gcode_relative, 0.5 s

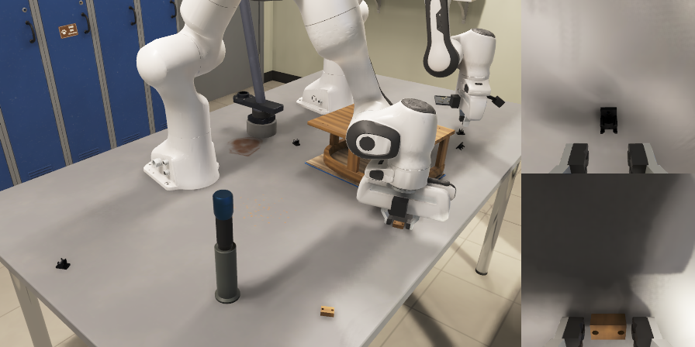R 598 -212 14, 0 0 -100, 97 26 0, 34. L 513 419 49, 0 0 -100, 56 -83 0, 28. Camera 939 -1093 620, -58 67 -47, 76 65 0

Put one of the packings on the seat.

T1 G91 G1 X0.0 Y0.0 Z7.7 A0.0 B0.0 C0.0 S0.0
T2 G91 G1 X0.0 Y-0.1 Z0.0
